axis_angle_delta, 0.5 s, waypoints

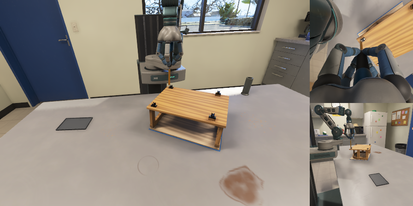R 339 35 270, 3 -1 -100, 91 -40 4, 17, tips 0 -18 155, 17 0 155, 0 18 155, -17 0 155. Base. Camera 1024 -125 448, -86 10 -51, 14 99 -4

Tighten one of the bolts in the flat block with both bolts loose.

position: 0.1 0.3 -0.3; gripper: 0.1; thumb: 0.1 2.0 -1.2; index: -3.1 -0.4 -2.2; middle: 0.4 -3.1 -2.3; ring: 3.0 -0.4 -2.2
base: 0.0 0.0 0.0
